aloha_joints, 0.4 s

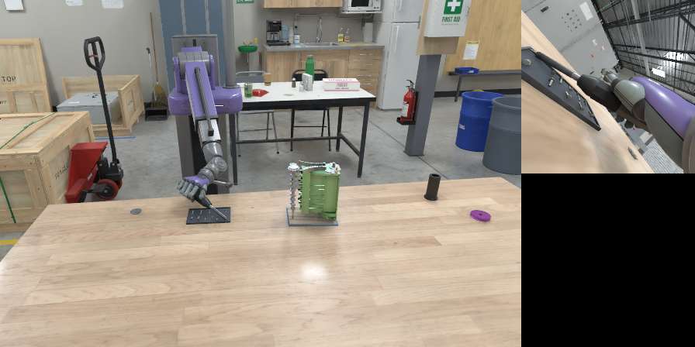R joints -12 54 87 -120 -48 123, 699 0 28, 60 -46 -66, 67 -16 72, 0, tips 65 96 79, 21 46 90, 5 37 85, -11 34 80, -28 42 76. Torso joints 679. Base. Camera 1829 171 659, -91 7 -42, 8 100 -1
[-0.213, 0.940, 0.087, -2.102, -0.836, 2.152, 0.00, 0.065, 0.096, 0.079, 0.021, 0.046, 0.090, 0.005, 0.037, 0.085, -0.011, 0.034, 0.080, -0.028, 0.042, 0.076, 0.679, 0.000, 0.000, 0.000]

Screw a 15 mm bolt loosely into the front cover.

[-0.209, 0.952, 0.078, -2.091, -0.826, 2.133, 0.00, 0.064, 0.095, 0.080, 0.021, 0.044, 0.086, 0.005, 0.036, 0.079, -0.011, 0.033, 0.076, -0.028, 0.041, 0.074, 0.679, 0.000, 0.000, 0.000]
